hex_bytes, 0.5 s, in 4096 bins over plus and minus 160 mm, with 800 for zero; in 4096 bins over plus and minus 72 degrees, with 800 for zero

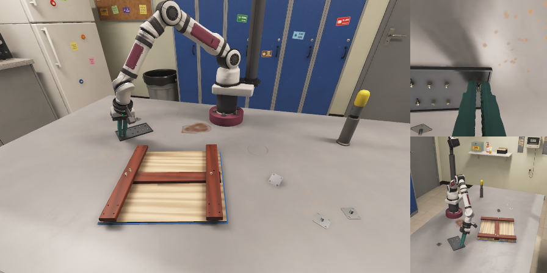R -366 410 705, -33 92 22, -81 -15 -57, 6. Camera 434, -1 52 85, 100 2 0

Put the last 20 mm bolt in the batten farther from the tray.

9AB7305B38599317BDFFD
